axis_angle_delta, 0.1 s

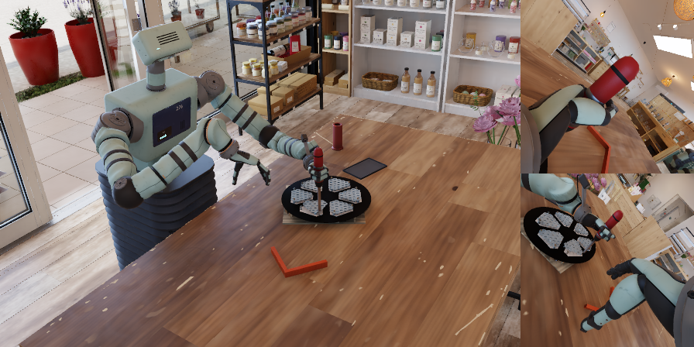R 541 -100 217, 1 0 -100, 82 57 1, 81, tips 13 -11 103, 18 87 105, 3 89 105. L 660 41 192, 4 -100 5, -100 -3 8, 0, tips 29 -53 86, 17 -30 59, 5 -30 57. Base. Camera 1442 -1170 1007, -55 68 -48, 80 60 -7

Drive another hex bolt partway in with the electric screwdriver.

right position: 0.0 0.0 0.0; thumb: 0.0 0.0 0.0; index: 0.0 0.1 -0.1; middle: 0.0 0.0 0.0
left position: 0.8 0.1 -0.3; rotation: -0.06 0.01 1.00 8.0; thumb: -0.1 -0.2 -0.1; index: 0.1 -0.9 -1.1; middle: 0.0 -0.8 -0.9
base: 0.0 0.0 0.0
